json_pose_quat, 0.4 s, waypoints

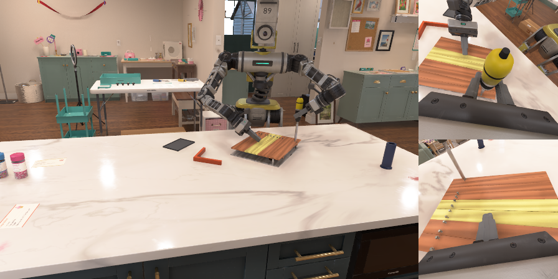R 545 -19 54, 16 80 -58, 98 -19 0, 0. L 513 165 179, -33 -69 -64, -90 43 -1, 31. Base. Camera 1980 -114 559, -94 -10 -34, -11 99 2
{"right": {"position": [0.545, -0.019, 0.054], "rotation": [0.290, -0.686, -0.565, -0.353], "gripper": 0.000}, "left": {"position": [0.513, 0.165, 0.179], "rotation": [0.356, 0.482, -0.768, 0.228], "gripper": 0.031}, "base": [0.000, 0.000, 0.000]}

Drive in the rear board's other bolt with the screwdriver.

{"right": {"position": [0.545, -0.020, 0.051], "rotation": [0.289, -0.688, -0.566, -0.351]}, "left": {"position": [0.513, 0.164, 0.173], "rotation": [0.354, 0.482, -0.768, 0.227], "gripper": 0.022}}
